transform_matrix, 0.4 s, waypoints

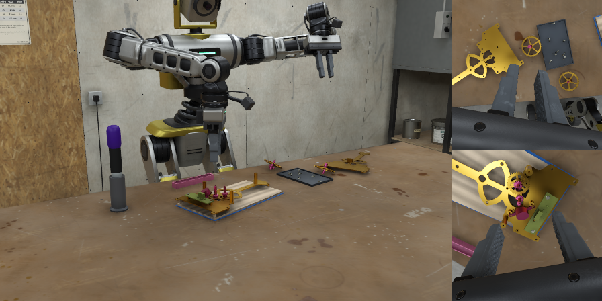R 554 -189 144, -1 0 -100, 84 -54 -1, 56. L 395 290 307, 41 -11 -90, -26 -97 0, 20. Base. Camera 1568 -701 450, -85 46 -25, 47 88 -1
right matrix: 0.540 0.842 -0.013 0.554 0.842 -0.540 -0.001 -0.189 -0.008 -0.010 -1.000 0.144; gripper: 0.056
left matrix: 0.874 -0.257 0.413 0.395 -0.231 -0.966 -0.112 0.290 0.428 0.002 -0.904 0.307; gripper: 0.020
base: 0.000 0.000 0.000

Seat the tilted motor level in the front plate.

right matrix: 0.385 0.923 -0.004 0.558 0.923 -0.385 -0.001 -0.166 -0.003 -0.003 -1.000 0.095
left matrix: 0.874 -0.257 0.413 0.395 -0.231 -0.966 -0.112 0.290 0.428 0.003 -0.904 0.307
base: 0.000 0.000 -0.001
